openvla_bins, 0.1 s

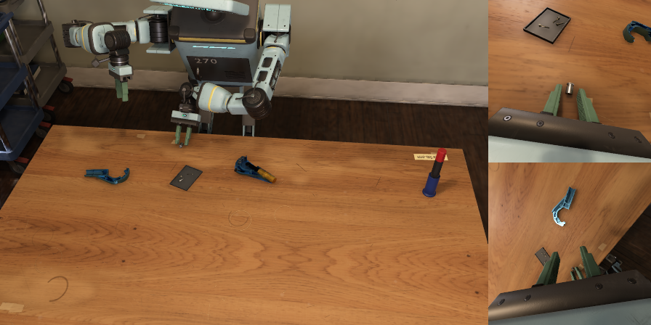R -454 -247 1909, -1 91 41, -57 -34 75, 40. L -255 -85 2102, -16 99 -1, -97 -16 21, 30. Base. Camera 2157, -3 -72 -69

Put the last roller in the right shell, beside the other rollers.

128 128 128 128 128 128 92 128 128 128 128 128 128 0 128 128 128
